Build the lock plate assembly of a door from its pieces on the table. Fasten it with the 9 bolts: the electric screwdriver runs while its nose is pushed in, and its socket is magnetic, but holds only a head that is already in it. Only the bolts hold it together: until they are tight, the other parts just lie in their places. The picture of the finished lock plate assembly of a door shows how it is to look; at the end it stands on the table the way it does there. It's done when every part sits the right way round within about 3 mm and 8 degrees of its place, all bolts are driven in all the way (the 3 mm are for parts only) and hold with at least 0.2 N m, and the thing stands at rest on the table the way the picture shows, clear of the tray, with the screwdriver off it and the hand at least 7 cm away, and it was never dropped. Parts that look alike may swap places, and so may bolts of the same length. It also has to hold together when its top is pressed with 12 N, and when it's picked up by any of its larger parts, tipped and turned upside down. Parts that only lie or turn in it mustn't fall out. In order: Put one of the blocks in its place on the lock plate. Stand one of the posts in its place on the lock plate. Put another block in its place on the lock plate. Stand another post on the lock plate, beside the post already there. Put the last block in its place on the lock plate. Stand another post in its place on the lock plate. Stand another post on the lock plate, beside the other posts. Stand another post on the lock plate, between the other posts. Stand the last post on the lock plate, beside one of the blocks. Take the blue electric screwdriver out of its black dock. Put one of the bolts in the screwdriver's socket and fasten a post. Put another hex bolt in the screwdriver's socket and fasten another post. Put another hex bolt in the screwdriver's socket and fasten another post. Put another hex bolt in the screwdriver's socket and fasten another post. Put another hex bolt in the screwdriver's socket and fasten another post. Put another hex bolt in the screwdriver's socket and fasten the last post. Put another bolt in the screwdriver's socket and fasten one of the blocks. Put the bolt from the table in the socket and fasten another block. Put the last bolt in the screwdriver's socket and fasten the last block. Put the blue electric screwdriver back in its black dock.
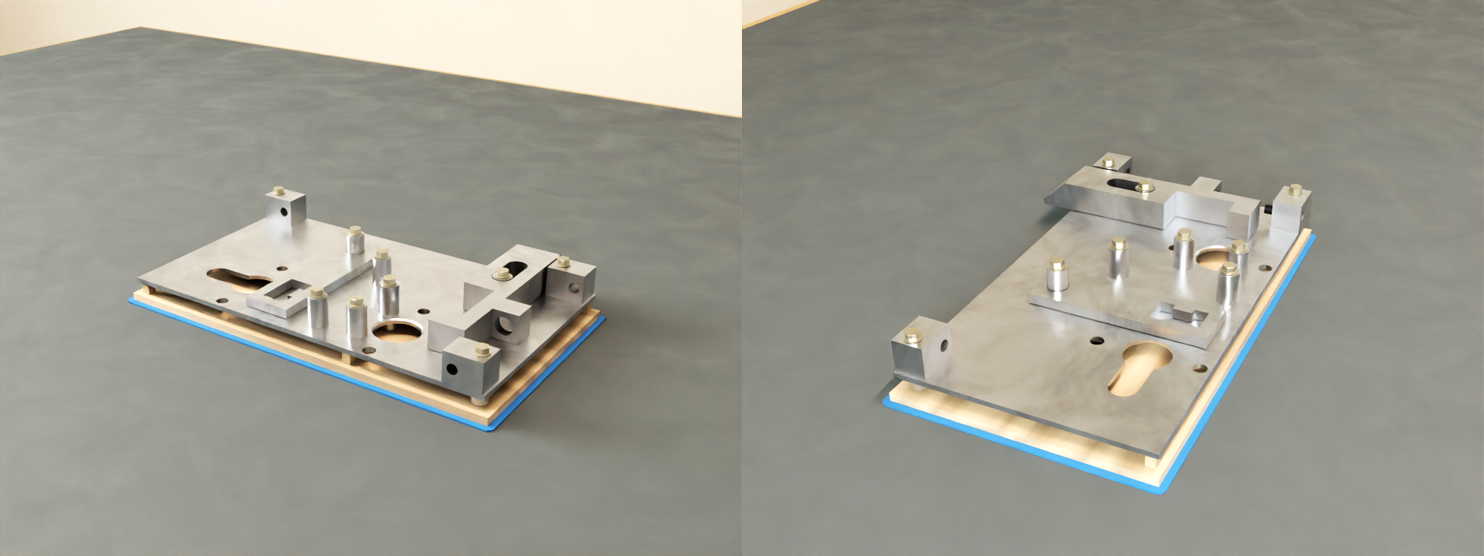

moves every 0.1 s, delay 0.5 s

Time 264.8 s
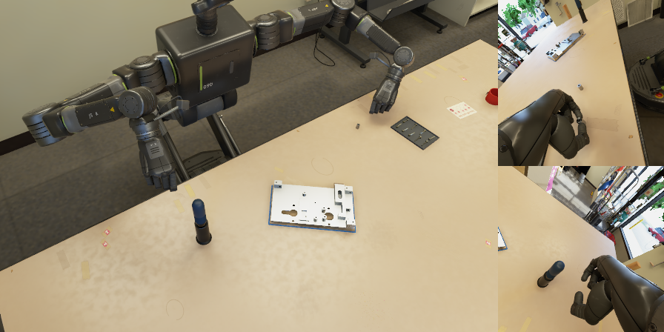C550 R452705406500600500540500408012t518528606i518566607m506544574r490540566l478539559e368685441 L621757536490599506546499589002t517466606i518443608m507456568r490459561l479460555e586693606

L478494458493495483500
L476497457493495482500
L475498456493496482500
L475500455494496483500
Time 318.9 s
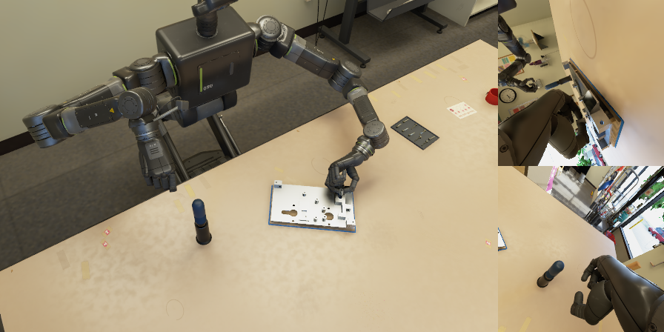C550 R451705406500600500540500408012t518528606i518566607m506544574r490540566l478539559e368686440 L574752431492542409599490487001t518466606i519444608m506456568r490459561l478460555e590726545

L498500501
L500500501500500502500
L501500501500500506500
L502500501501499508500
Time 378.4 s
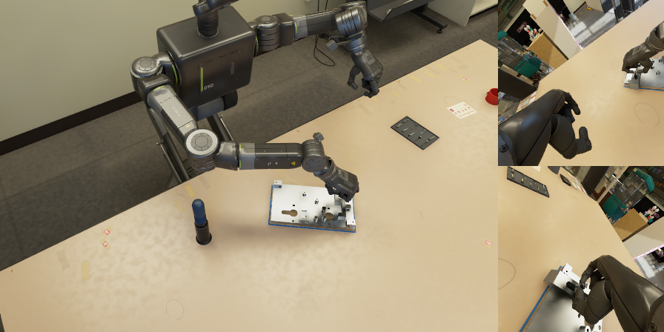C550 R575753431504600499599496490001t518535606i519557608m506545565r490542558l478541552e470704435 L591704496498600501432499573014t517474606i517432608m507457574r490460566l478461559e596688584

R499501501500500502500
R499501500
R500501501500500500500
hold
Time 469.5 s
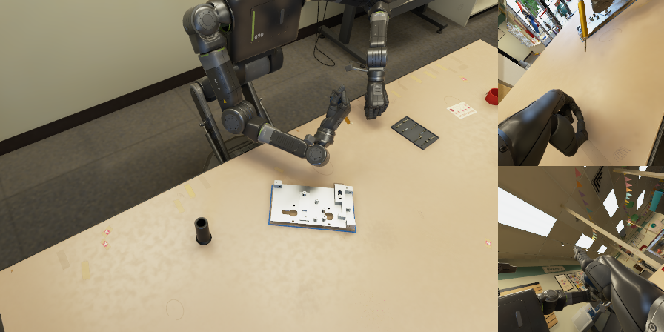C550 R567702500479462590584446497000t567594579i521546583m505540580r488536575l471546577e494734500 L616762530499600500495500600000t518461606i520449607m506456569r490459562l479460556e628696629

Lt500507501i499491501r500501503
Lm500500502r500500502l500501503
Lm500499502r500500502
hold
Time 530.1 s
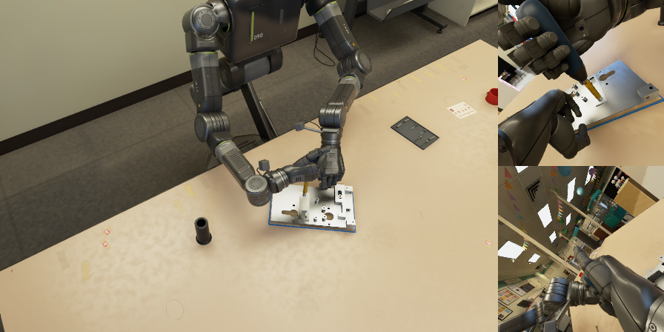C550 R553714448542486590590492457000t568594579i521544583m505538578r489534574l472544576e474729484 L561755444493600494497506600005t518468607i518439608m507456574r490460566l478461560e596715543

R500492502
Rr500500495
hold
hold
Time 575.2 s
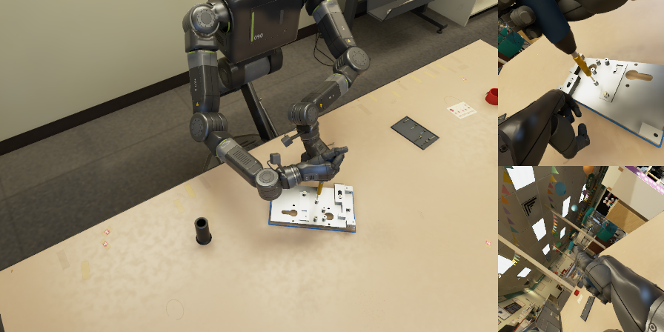C550 R564705440556485582581489443000t567594579i521544581m505537576r489533572l472542575e470722477 L553754454484599507424484563005t517468607i518438608m506456574r490459566l479461559e589703531

hold
hold
hold
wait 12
R500499503498500500500
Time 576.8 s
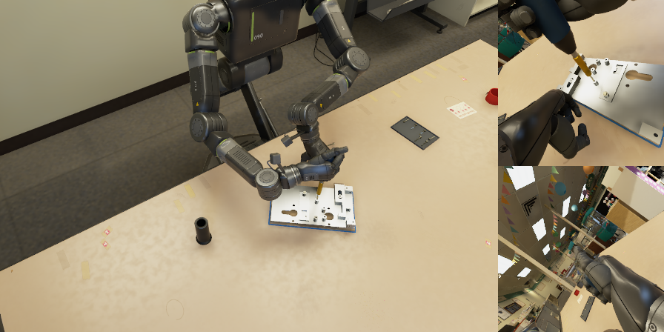C550 R564705440556485582581489443000t567594579i521544581m505537576r489533572l472542575e470722477 L553754454484599507424484563005t517468607i518438608m506456574r490459566l479461559e589703531

R499500504497500499500
R498501504
R499501503
R500501502
R500500501
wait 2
R500499502
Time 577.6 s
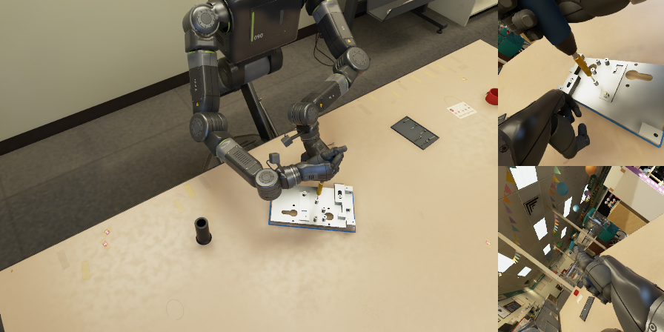C550 R564706441556486582581487443000t567594579i521544581m505537576r489533572l472542575e470723477 L553754454484599507424484563005t517468607i518438608m506456574r490459566l479461559e589703531

hold
hold
hold
hold
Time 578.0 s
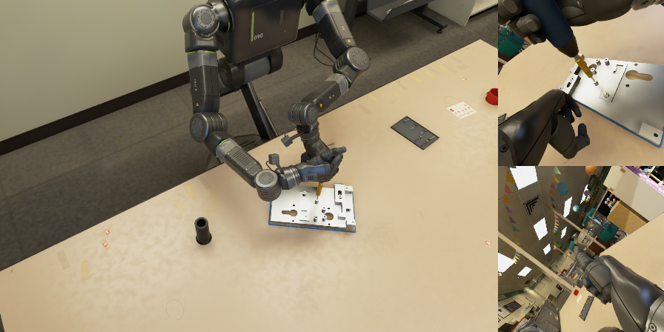C550 R563706441556486582581487443000t567594579i521544581m505537576r489533572l472542575e470723477 L553754454484599507424484563005t517468607i518438608m506456574r490459566l479461559e589703531

hold
hold
hold
hold
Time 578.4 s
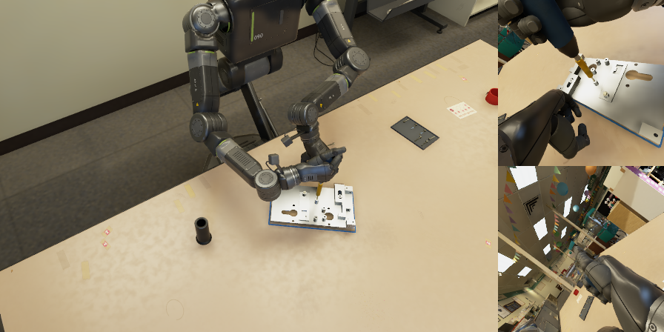C550 R563707441556486582581487443000t567594579i521544581m505537576r489533572l472542575e470723477 L553754454484599507424484563005t517468607i518438608m506456574r490459566l479461559e589703531

hold
hold
hold
hold
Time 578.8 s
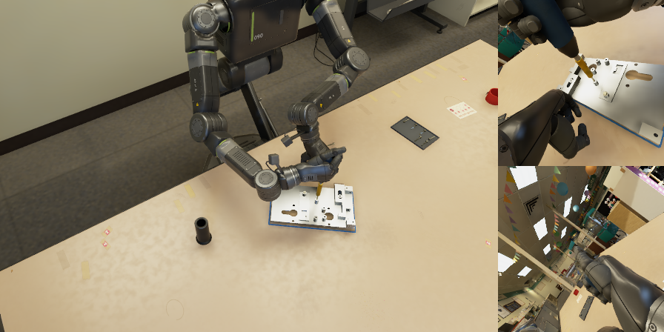C550 R563707441556486582581487443000t567594579i521544581m505537576r489533572l472542575e470723477 L553754454484599507424484563005t517468607i518438608m506456574r490459566l479461559e589703531

hold
hold
hold
hold
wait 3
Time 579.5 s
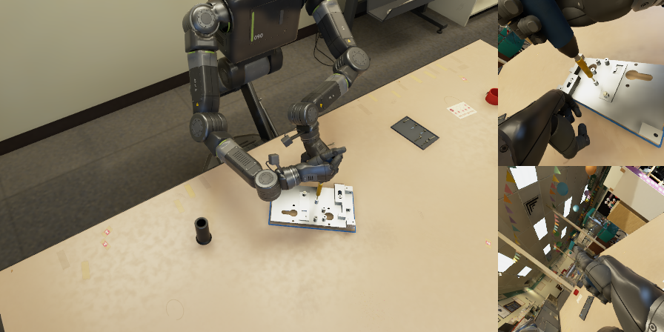C550 R563707441556486582581487443000t567594579i521544581m505537576r489533572l472542575e470723477 L553754454484599507424484563005t517468607i518438608m506456574r490459566l479461559e589703531

hold
hold
hold
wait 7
R500501502
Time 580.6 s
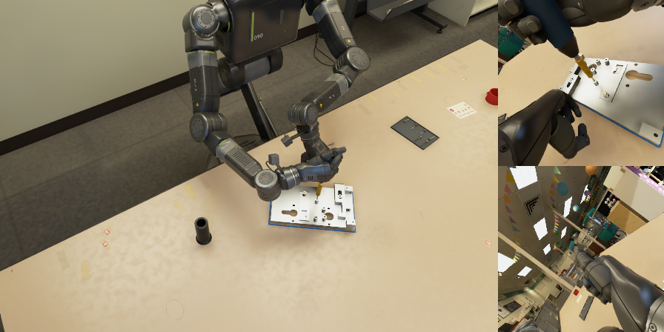C550 R563707441556486582581487443000t567594579i521544581m505537576r489533572l472542575e470723477 L553754454484599507424484563005t517468607i518438608m506456574r490459566l479461559e589703531

R500504502
R498506502
R497504502
R498503501
R500501501
R500501501
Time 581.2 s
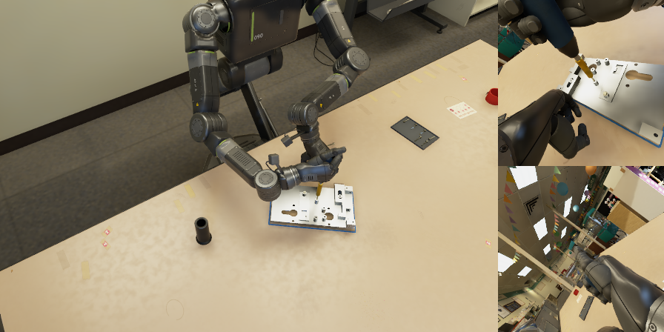C550 R563707441556486582581487443000t567594579i521544581m505537576r489533572l472542575e470723478 L553754454484599507424484563005t517468607i518438608m506456574r490459566l479461559e589703531

R500501501
R500501501
R501500502
R501500502
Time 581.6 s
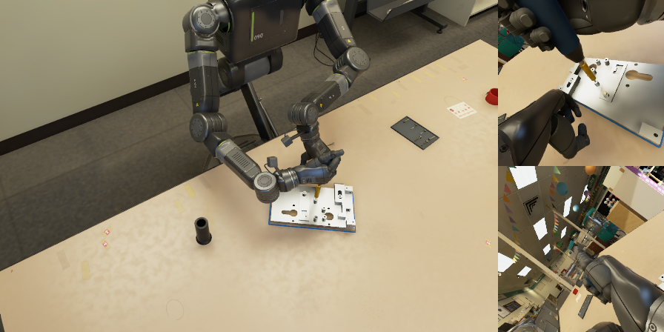C550 R562710441556486582581487443000t567594579i521544581m505537576r489533572l472542575e470724478 L553754454484599507424484563005t517468607i518438608m506456574r490459566l479461559e589703531

hold
R500500502
hold
R500500501
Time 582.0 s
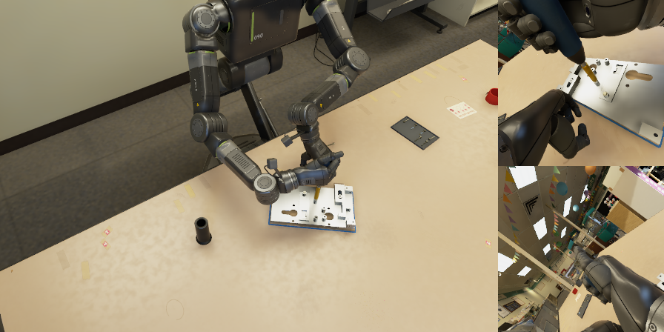C550 R563711441556486582581487443000t567594579i521544581m505537576r489533572l472542575e470724478 L553754454484599507424484563005t517468607i518438608m506456574r490459566l479461559e589703531

hold
hold
hold
hold
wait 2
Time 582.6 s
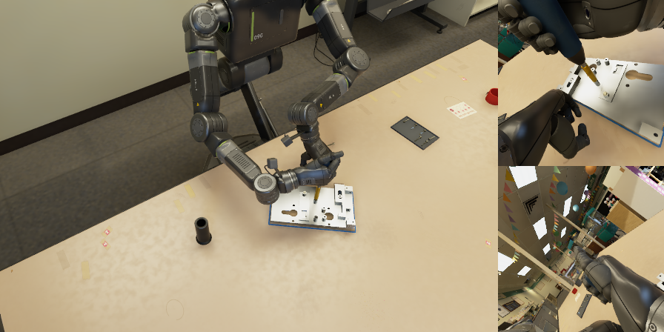C550 R563711441556487582581487443000t567594579i521544581m505537576r489533572l472542575e471724478 L553754454484599507424484563005t517468607i518438608m506456574r490459566l479461559e589703531

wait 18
R500499501
R499498501
hold
R499498500
R499498500
hold
R499498501
hold
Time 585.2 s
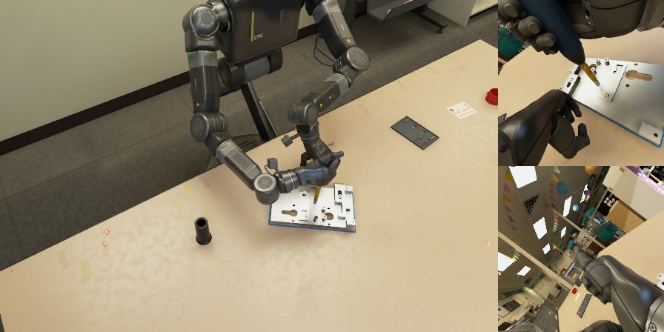C550 R562711441556486582581487443000t567594579i521544581m505537576r489533572l472542575e470724478 L553754454484599507424484563005t517468607i518438608m506456574r490459566l479461559e589703531

R500498502
R502499503
hold
hold
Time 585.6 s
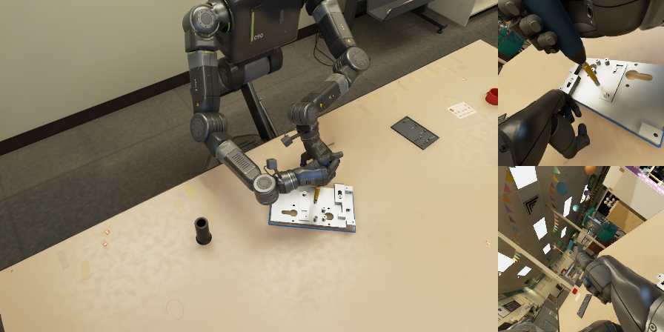C550 R562711440556486582581487443000t567594579i521544581m505537576r489533572l472542575e470724478 L553754454484599507424484563005t517468607i518438608m506456574r490459566l479461559e589703531

R501498502
hold
hold
hold
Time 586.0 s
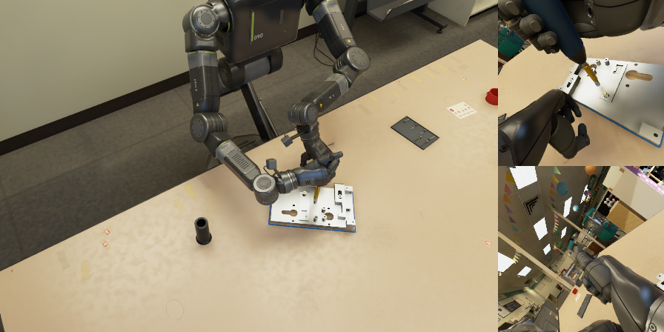C550 R562711441556486582581487443000t567594579i521544581m505537576r489533572l472542575e470724478 L553754454484599507424484563005t517468607i518438608m506456574r490459566l479461559e589703531

R500499502
hold
Re518508511
hold
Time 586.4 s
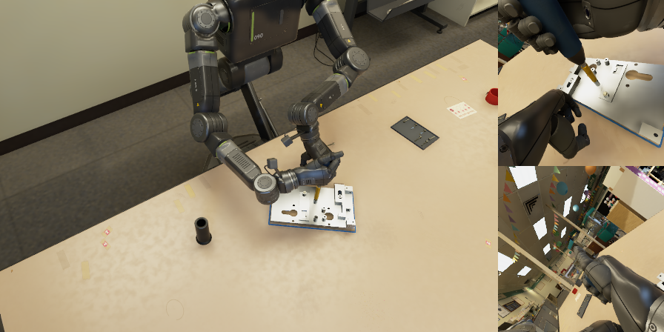C550 R563711441556486582581487443000t567594579i521544581m505537576r489533572l472542575e470724478 L553754454484599507424484563005t517468607i518438608m506456574r490459566l479461559e589703531

R501499502
hold
L500499501
hold
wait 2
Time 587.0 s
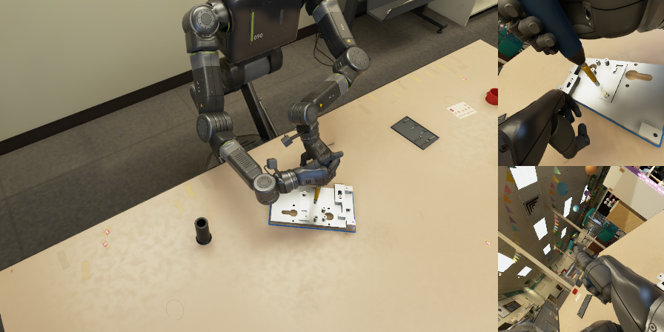C550 R563711441556486582581487443000t567594579i521544581m505537576r489533572l472541575e475726481 L553754454484599507424484563005t517468607i518438608m506456574r490459566l479461559e589703531

hold
hold
hold
hold
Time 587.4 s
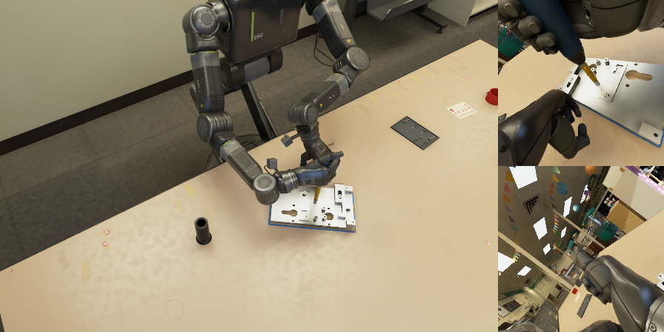C550 R563711441556486582581487443000t567594579i521544581m505537576r489533572l472541575e475726481 L553754454484599507424484563005t517468607i518438608m506456574r490459566l479461559e589703531

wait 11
R500499501
R500501501
R500503501
hold
R501503501m500500494
hold
R500503502
hold
R500504501
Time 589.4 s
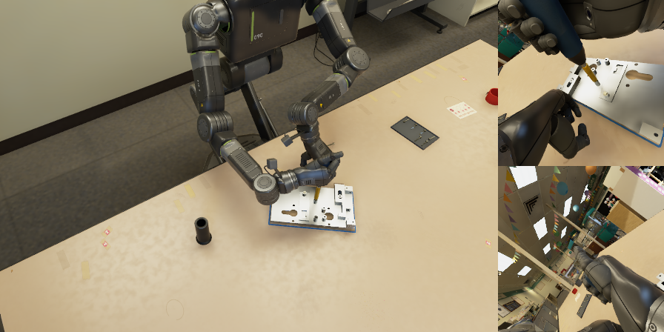C550 R562712441556486582581487443000t567594579i521544581m505537576r489533572l472542575e475726481 L553754454484599507424484563005t517468607i518438608m506456574r490459566l479461559e589703531

hold
hold
R500503501
R500504501
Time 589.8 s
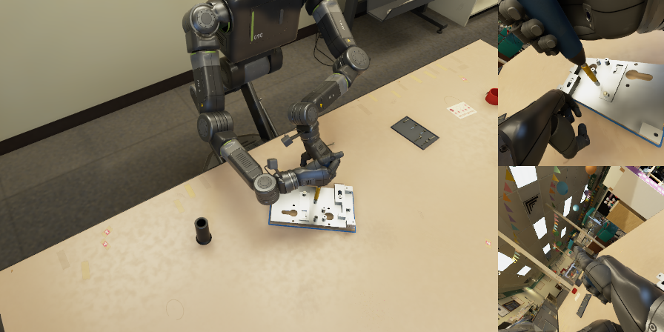C550 R563712441556487582581487443000t567594579i521544581m505537576r489533572l472541575e475726481 L553754454484599507424484563005t517468607i518438608m506456574r490459566l479461559e589703531

hold
hold
hold
R499504501
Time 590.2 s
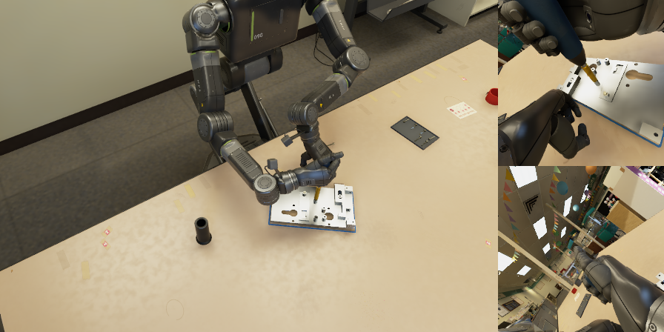C550 R563712441556487582581487443000t567594579i521544581m505537576r489533572l472541575e475726481 L553754454484599507424484563005t517468607i518438608m506456574r490459566l479461559e589703531

hold
hold
hold
R500504501
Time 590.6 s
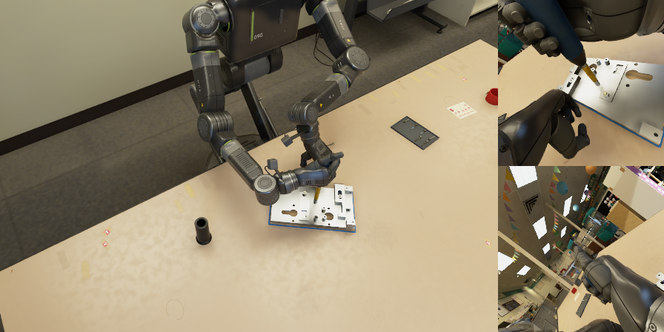C550 R563712441556487582581487443000t567594579i521544581m505537576r489533572l472541575e475726481 L553754454484599507424484563005t517468607i518438608m506456574r490459566l479461559e589703531

hold
hold
hold
R500504500
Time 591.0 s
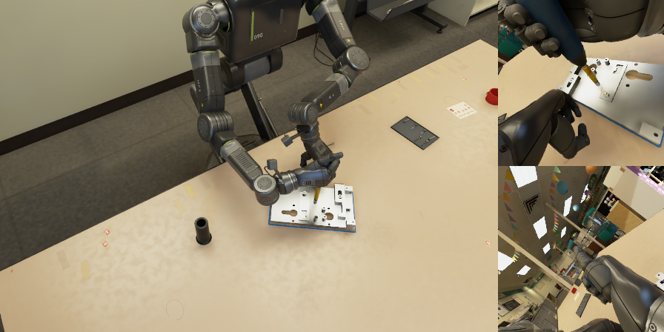C550 R563713441556487582581487443000t567594579i521544581m505537576r489533572l472541575e475726481 L553754454484599507424484563005t517468607i518438608m506456574r490459566l479461559e589703531

hold
hold
R500504501
hold
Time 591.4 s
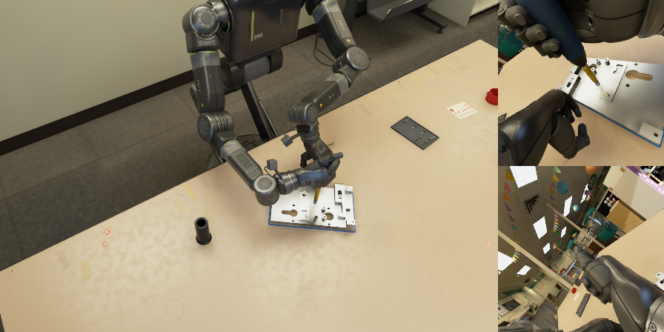C550 R563713441556487582581487443000t567594579i521544581m505537576r489533572l472541575e475726481 L553754454484599507424484563005t517468607i518438608m506456574r490459566l479461559e589703531

hold
hold
hold
R500504501
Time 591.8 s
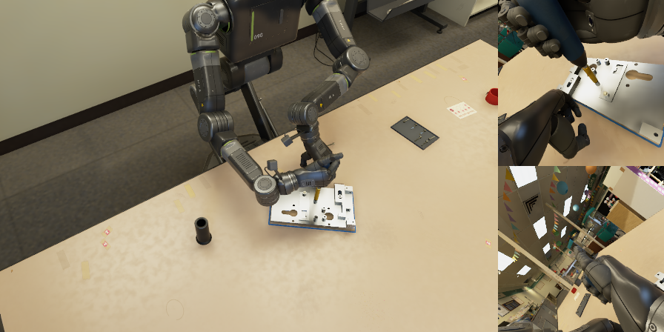C550 R563713441556487582581487443000t567594579i521544581m505537576r489533572l472541575e476726481 L553754454484599507424484563005t517468607i518438608m506456574r490459566l479461559e589703531

hold
hold
hold
hold
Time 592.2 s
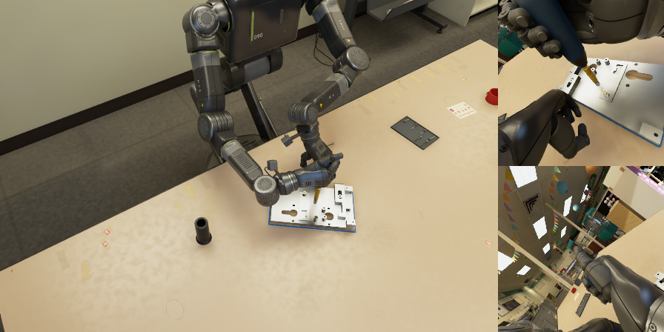C550 R563713441556487582581487443000t567594579i521544581m505537576r489533572l472541575e476726481 L553754454484599507424484563005t517468607i518438608m506456574r490459566l479461559e589703531

Rm500501494r500501495
Ri501499495m500501493r500501495l500500497
Re529509517
hold
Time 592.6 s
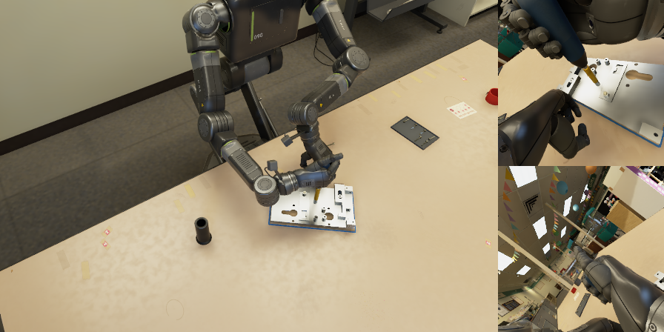C550 R563714441556487582581487443000t567594579i521544581m505537576r489533572l472541575e476726481 L553754454484599507424484563005t517468607i518438608m506456574r490459566l479461559e589703531

R501502501i500499495
R500496501
R499494501
R499493501
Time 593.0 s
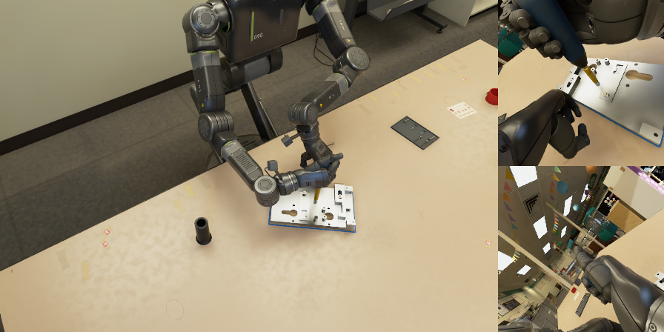C550 R563713441555487582581486443000t567594579i522543580m505536576r489532572l472541575e479727483 L553754454484599507424484563005t517468607i518438608m506456574r490459566l479461559e589703531

R499490502
R500488503
hold
hold
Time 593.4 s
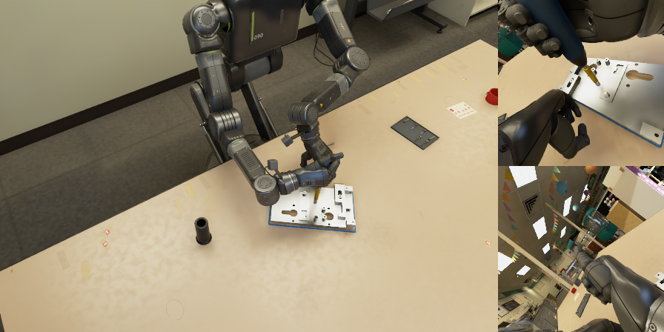C550 R563713441556487582581487443000t567594579i522543580m505536575r489532571l472541575e483728485 L553754454484599507424484563005t517468607i518438608m506456574r490459566l479461559e589703531

hold
hold
hold
hold
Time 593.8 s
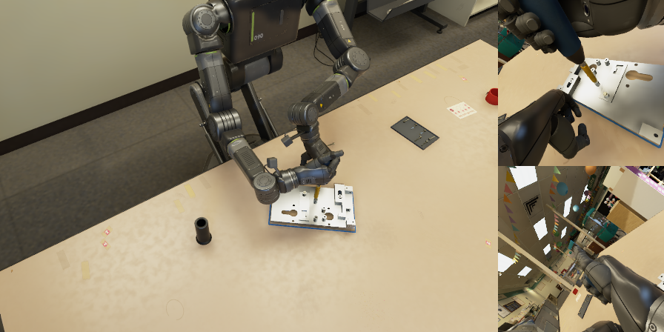C550 R563710441556486582581487443000t567594579i522543580m505536575r489532571l472541575e483728486 L553754454484599507424484563005t517468607i518438608m506456574r490459566l479461559e589703531

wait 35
L506499503e506497501
L514499506
L523498510
L530497513e525498514
R501494506499499500500 L537497517499500499500
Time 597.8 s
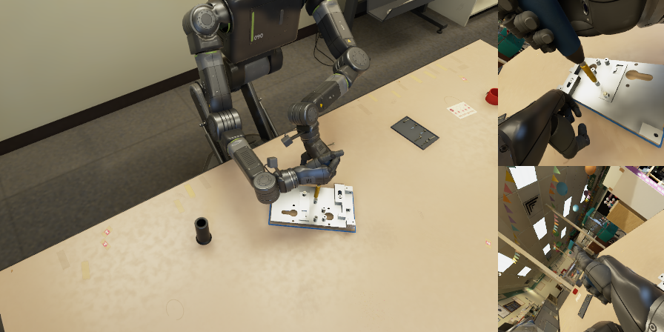C550 R563710441556486582581487443000t567594579i522543580m505536575r489532571l472541575e483728486 L553754454484599507424484563005t517468607i518438608m506456574r490459566l479461559e589703531

R501489511499498498500 L541498519
R502484519500496497500e493505503 L545499522
R503481526500495495500e487506502 L548497522e535496528
R502478534500493493500e485506502 L549497523500500499500
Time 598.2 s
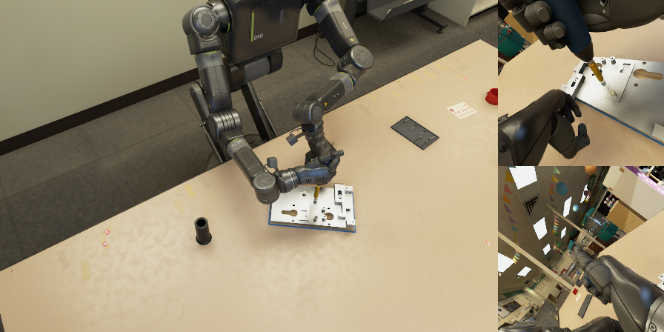C550 R563710441556486582581487443000t567594579i522543580m505536575r489532571l472541575e483728486 L560754456485599507424484563005t517468607i518438608m506456574r490459566l479461559e597702534

R501476540501490490500e487504503 L548497523
R499478541502487488500e496504504 L548498523500500499500
R497483537502486487500 L549497523500500499500
R496489532502486487500 L550497522499500498500
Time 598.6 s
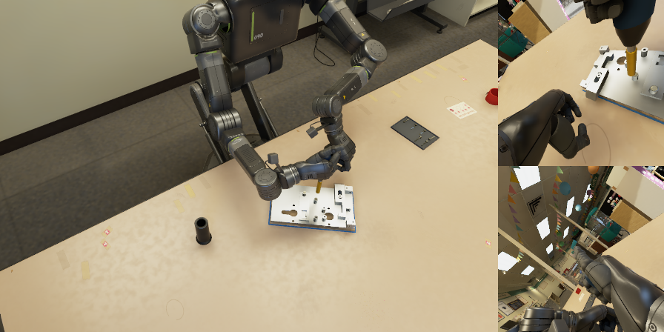C550 R563705446552484584583485446000t567594579i522543580m505536575r489532571l472541575e480730487 L578754464485599506424485563005t517468607i518438608m506456574r490459566l479461559e611702545

R496492528503486487500r500501495 L550497521
R497496526503485488500 L550498520500500498500e518490531
R497498525503484488500 L550498520
R499501525504484488500 L550498520499500498500
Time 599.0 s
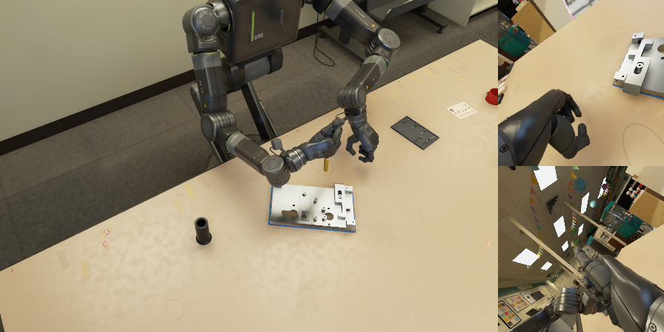C550 R563696462535476590587473459000t567594579i522543580m505536575r489532571l472541575e478733489 L598753473487599506423486563005t517468607i518438608m506456574r490459566l479461559e623699559

R502504526504485488500 L549500521499500498500
R507507531504486489500e520497509 L547500521499500498500e510491526
R511508535504487491500e515497506 L546500520499500498500
R512508534503491493500e510498504 L546500519499500498500
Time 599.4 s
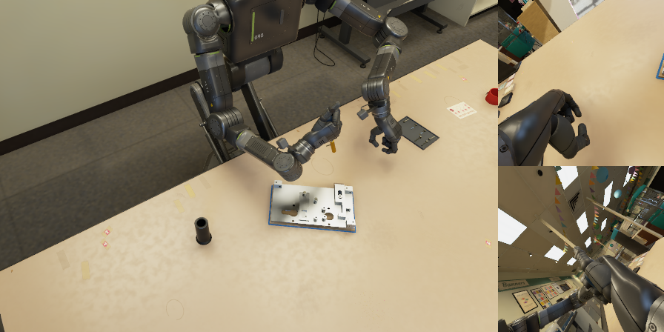C550 R561694474511467594588458475000t567594579i522543580m505536575r489532571l472541575e486734494 L620752482489599505423489563005t517468607i518438608m506456574r490459566l479461559e631696572

R512506529501495496500e505499501 L546501520499500498500
R510504524500498498500e501499498 L544503519499500497500
R508503519e499499497 L541504518499500497500
R504502511 L533506515499500497500
